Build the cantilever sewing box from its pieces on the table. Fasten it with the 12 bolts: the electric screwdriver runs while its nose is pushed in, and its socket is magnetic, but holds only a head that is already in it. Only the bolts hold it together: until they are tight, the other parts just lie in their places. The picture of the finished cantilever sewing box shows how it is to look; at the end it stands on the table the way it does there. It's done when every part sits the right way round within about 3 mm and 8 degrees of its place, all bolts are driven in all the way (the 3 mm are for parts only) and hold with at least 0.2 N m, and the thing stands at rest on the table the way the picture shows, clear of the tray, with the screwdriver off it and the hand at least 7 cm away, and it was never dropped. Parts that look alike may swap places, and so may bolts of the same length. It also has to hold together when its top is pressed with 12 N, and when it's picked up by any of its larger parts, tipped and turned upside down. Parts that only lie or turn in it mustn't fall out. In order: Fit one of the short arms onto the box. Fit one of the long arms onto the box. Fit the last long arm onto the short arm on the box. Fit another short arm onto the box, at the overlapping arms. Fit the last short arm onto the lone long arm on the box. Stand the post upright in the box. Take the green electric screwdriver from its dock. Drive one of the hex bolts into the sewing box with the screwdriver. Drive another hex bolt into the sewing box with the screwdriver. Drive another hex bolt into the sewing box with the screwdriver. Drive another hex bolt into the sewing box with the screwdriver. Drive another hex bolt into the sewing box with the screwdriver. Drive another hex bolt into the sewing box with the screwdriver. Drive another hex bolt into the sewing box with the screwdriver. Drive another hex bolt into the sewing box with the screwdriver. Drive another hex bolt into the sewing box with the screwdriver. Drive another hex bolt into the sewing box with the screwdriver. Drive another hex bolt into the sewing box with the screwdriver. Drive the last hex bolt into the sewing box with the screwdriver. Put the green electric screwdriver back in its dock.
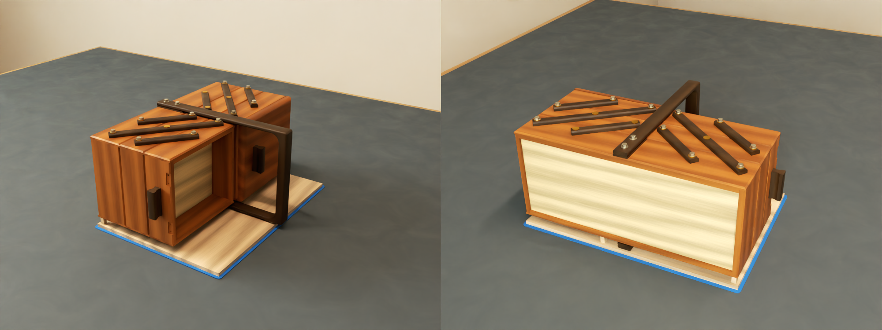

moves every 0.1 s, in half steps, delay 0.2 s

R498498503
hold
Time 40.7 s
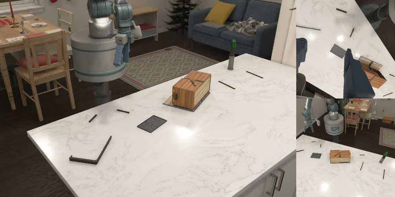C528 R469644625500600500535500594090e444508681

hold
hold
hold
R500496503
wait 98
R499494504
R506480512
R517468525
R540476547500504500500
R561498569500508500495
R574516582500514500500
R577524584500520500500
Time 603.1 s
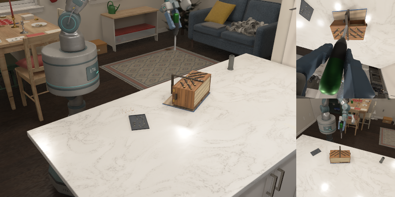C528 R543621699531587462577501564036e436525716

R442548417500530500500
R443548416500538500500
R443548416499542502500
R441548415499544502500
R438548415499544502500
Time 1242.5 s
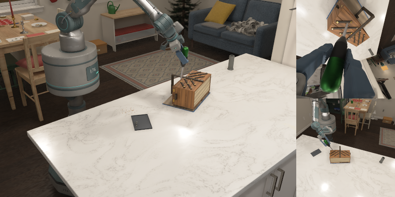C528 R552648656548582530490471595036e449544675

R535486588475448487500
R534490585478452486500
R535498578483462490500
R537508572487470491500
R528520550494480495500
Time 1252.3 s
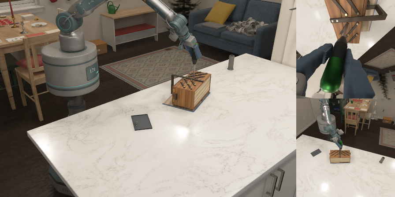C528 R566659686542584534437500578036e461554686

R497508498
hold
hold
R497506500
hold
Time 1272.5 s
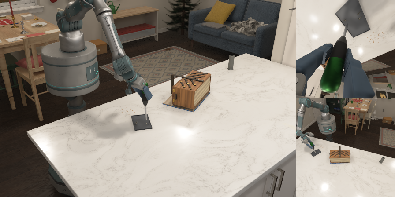C528 R492687611536584541425500566036e432562637

hold
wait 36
R500498500
R502502494
R503508490
R502512487
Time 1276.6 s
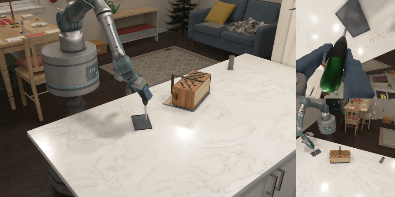C528 R492687611536584541425500566036e432563636

R503514490
R501512496
R499510502
hold
R499498502498500499500
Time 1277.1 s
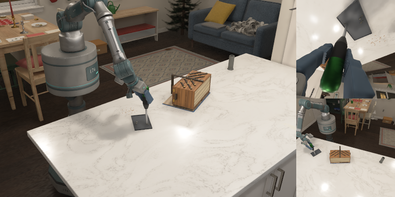C528 R493691608536584541425500566036e433567634

hold
hold
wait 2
R499498502498498499500
R498496499498490499500
R499496494500482500500
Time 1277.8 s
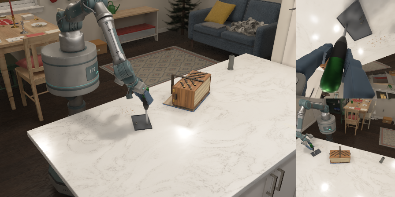C528 R493692608536584541424500566036e433567634

R498496493500472500500
R495496494500464500500
R495498494498458499500
R495498494498456499500
R496496492498456499500
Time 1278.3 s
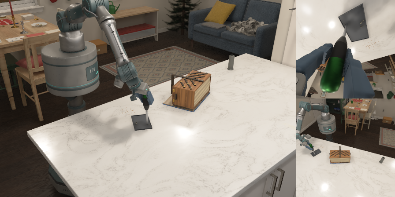C528 R493691606524583549410500544036e435574632

R496496492500458500500
R498496493500464500500
R496496495498472499500
hold
hold
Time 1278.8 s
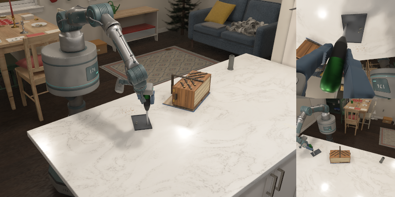C528 R492691603506583555401500511036e439585631

R498496503500500500500
hold
hold
hold
hold
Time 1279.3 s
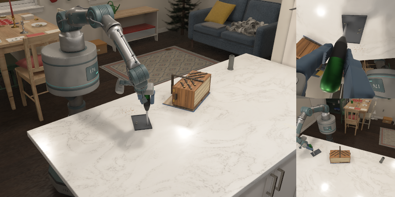C528 R492691603506583555400500510036e439585631

hold
hold
hold
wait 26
R500496503
hold
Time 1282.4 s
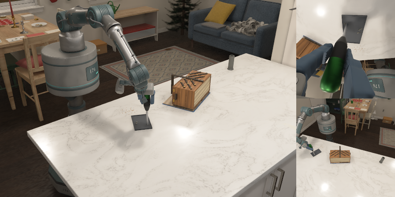C528 R492691603506583555400500510036e439585631

hold
hold
hold
R498496503498498499500
R499498502498492499500
R497498500500484500500
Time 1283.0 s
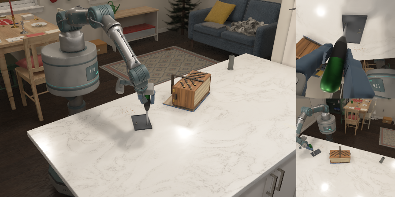C528 R492691603505583555400500510036e440585632

R498498499500480500500
R497498500500482500500
R498498503500488500500
R498496503500496500500
R499486504499504502500
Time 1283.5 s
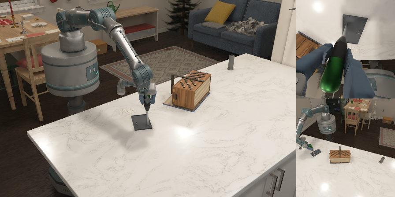C528 R492692603498584555400500496036e442590632

R500476503500512503500
R505474504501524506500
R509480502501536508500
R513488499503548512500
R517490497505556514500
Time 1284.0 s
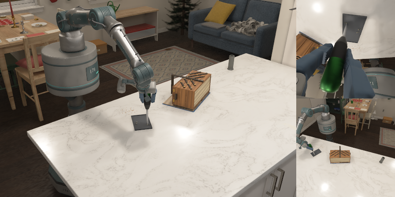C528 R493689603501583555400497507036e440586632

R516492495507560515500
R516490492507560515500
R512494487508560516500
R511496481510560517500
R508496479511560515500
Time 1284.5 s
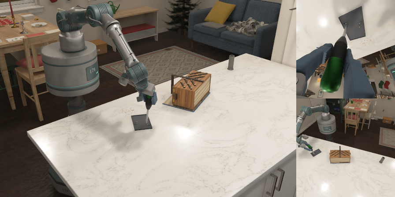C528 R497687601517582554417483553036e437583631

R508496476512560514500
R503498475515560513500
R500500470515560513500
R495502469517558515500
R492500467518558513500
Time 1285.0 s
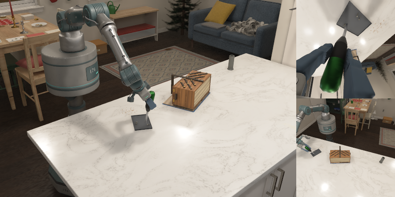C528 R499688595534580550458465584036e433583628

R488502466519558514500
R485504467519558514500
R481508469522556514500
R475510469523556512500
R472512470523556512500
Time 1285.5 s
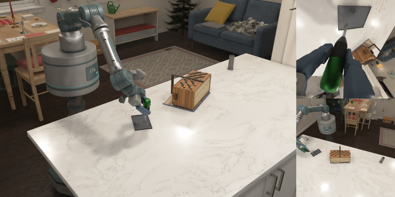C528 R497690586547577543509448585036e428583624

R469512472525556513500
R466514475527556515500
R463516476528556513500
R461518479528554513500
R459518482529554511500
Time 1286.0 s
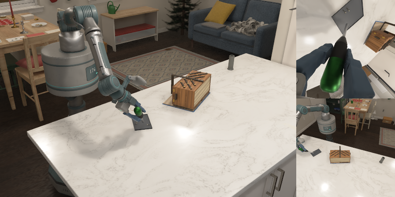C528 R490694578557575534552435555036e421584621

R458520486531552512500
R455518490533552512500
R456520495533552512500
R456520500533552512500
R456522505532550514500
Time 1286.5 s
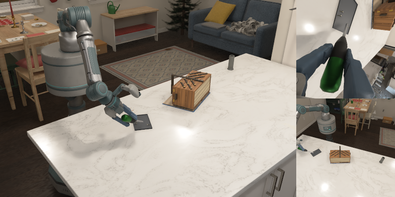C528 R480700574564573526574433506036e414584618

R454522508535550513500
R454522516535550513500
R456520520536550512500
R458516524536548512500
R460514528538548513500
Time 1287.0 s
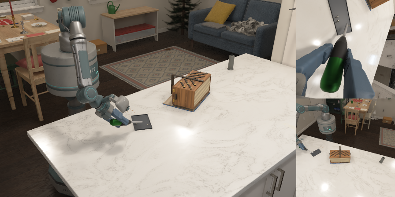C528 R469707575566573519571448453036e408583616

R462510532538548513500
R466508537538548513500
R469506539538546513500
R473504537535544513500
R476500532529538511500
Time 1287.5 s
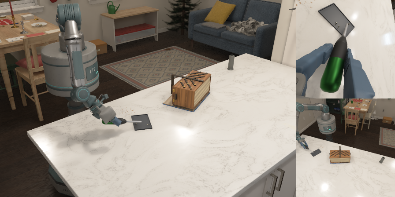C528 R460711582565574515546477414036e405579616

R482500529526532509500
R496510522518520506500
R508518513509510504500
R510514507
R504502505500502500500
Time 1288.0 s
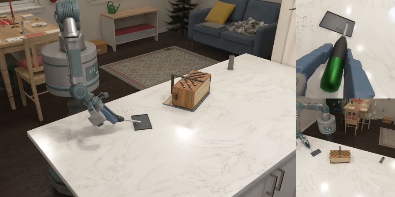C528 R456714588563576513521500402036e405578617

hold
R498494503
hold
R499496502501500498500
hold
